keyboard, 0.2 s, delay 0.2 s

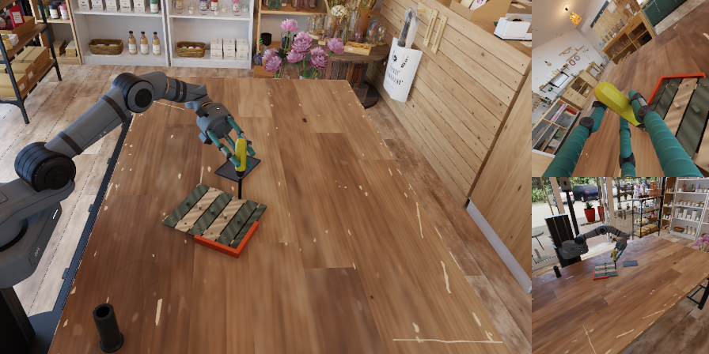R -17 642 936, 57 24 -79, -81 1 -58, 45. Base. Camera 802, 4 60 80, 100 -6 0

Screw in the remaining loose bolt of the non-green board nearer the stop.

> r3 x15
